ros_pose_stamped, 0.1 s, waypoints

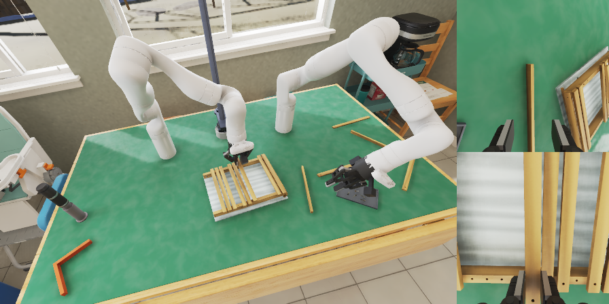R 309 13 97, -5 1 -100, 8 -100 -2, 15. L 541 326 112, -18 -60 -78, -23 -75 63, 40. Camera 908 -95 795, -69 8 -72, 21 97 -10
right_pose: {position: {x: 0.3087, y: 0.0131, z: 0.0975}, orientation: {x: -0.999, y: -0.040, z: 0.024, w: 0.008}}
right_gripper: {position: 0.0147}
left_pose: {position: {x: 0.5414, y: 0.3264, z: 0.1125}, orientation: {x: 0.933, y: -0.140, z: -0.044, w: 0.328}}
left_gripper: {position: 0.0398}

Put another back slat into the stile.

right_pose: {position: {x: 0.3089, y: 0.0137, z: 0.0961}, orientation: {x: -0.999, y: -0.037, z: 0.024, w: 0.002}}
right_gripper: {position: 0.0000}
left_pose: {position: {x: 0.5431, y: 0.3291, z: 0.1114}, orientation: {x: 0.935, y: -0.139, z: -0.045, w: 0.324}}
